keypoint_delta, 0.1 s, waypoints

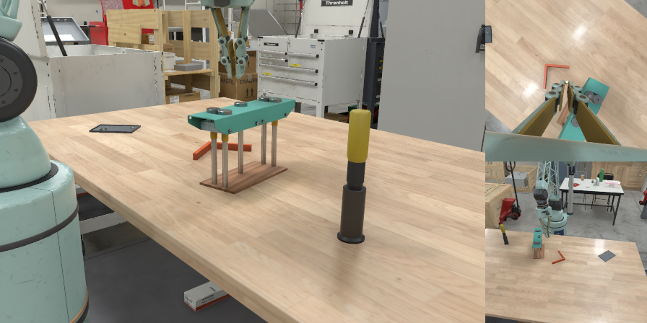R -18 123 1198, 7 96 27, 95 2 -32, 8. Base. Camera 371, 0 30 96, 100 0 0

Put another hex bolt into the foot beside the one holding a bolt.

R533499466515495514500495520 B500500500
